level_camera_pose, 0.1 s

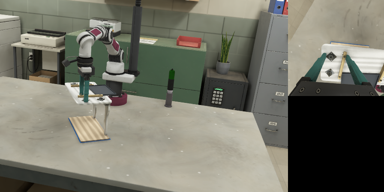R -222 463 1301, 0 100 0, -42 0 91, 66. Camera 669, 3 32 95, 100 -9 0
R444616575500600500458500591066

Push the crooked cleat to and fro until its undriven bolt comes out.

R444616575500600501458499591055
